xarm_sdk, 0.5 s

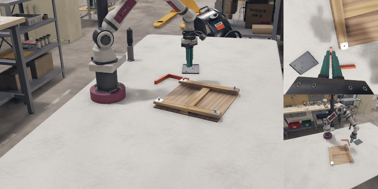R 344 272 856, 3 -1 -100, -52 -85 -1, 6. Camera 624 -1317 1419, -30 86 -41, 95 31 -4
arm.set_servo_cartesian([343.9, 272.0, 856.5, -179.2, -1.9, -31.3])
arm.set_gripper_position(64)

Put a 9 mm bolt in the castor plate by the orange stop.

arm.set_servo_cartesian([339.6, 200.1, 844.5, -179.5, 20.2, -37.5])
arm.set_gripper_position(0)
